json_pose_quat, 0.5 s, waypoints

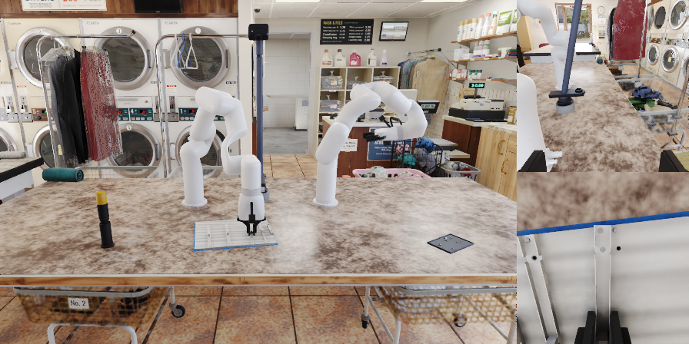R 436 -35 33, 0 0 -100, 4 -100 0, 11. L -135 575 301, -13 -98 -16, -99 13 0, 89. Camera 1715 -6 627, -96 0 -27, 0 100 0
{"right": {"position": [0.436, -0.035, 0.033], "rotation": [0.001, -1.000, -0.022, 0.002], "gripper": 0.011}, "left": {"position": [-0.135, 0.575, 0.301], "rotation": [0.488, 0.500, -0.573, 0.429], "gripper": 0.089}}

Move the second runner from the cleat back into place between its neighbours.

{"right": {"position": [0.437, -0.039, 0.055], "rotation": [0.001, -0.999, -0.035, 0.002], "gripper": 0.000}, "left": {"position": [-0.136, 0.575, 0.301]}}
